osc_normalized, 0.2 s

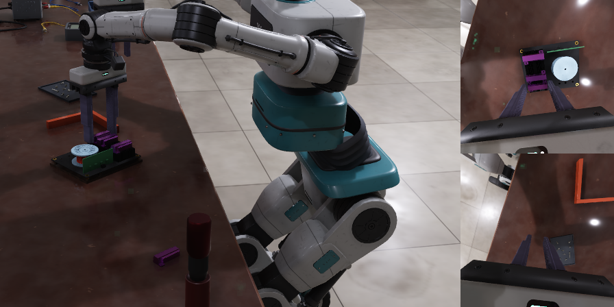R 451 -346 127, 1 -1 -100, 96 28 0, 32. L 526 32 50, 0 0 -100, 80 60 0, 58. Base. Camera 589 1675 758, -20 -88 -42, -98 21 4

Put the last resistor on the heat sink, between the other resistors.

[0.000, 0.000, 0.000, 0.000, 0.000, 0.000, 0.50, 0.002, 0.001, 0.005, 0.000, 0.000, 0.000, -0.01, 0.000, 0.000, 0.000]
